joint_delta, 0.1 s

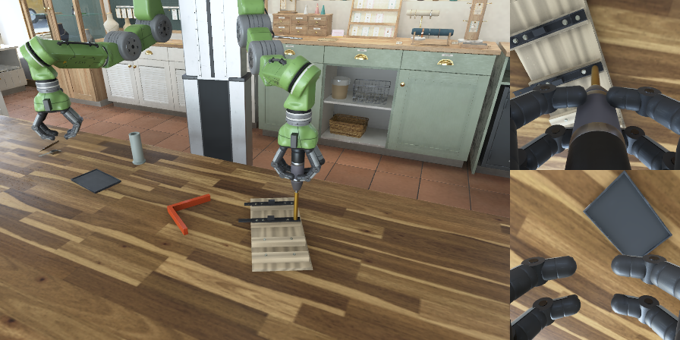R joints 14 -17 81 37 44 -125 -85, 493 -301 170, 0 -1 -100, -42 91 -1, 26, tips 18 -21 131, 18 21 131, -18 21 130, -18 -21 130. L joints 26 24 35 40 41 -122 -79, 562 437 150, 0 1 -100, 9 100 1, 14, tips 19 16 129, 18 -14 129, -18 -9 128, -18 11 129. Torso joints 778. Base. Camera 1371 530 589, -86 -21 -46, -23 97 -1

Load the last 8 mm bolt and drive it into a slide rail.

R499501500499500499501501t500500500i500500500m500500500r500500500 L500501493499497508495486t500494496i499511494m499505497r499493497 B500500500
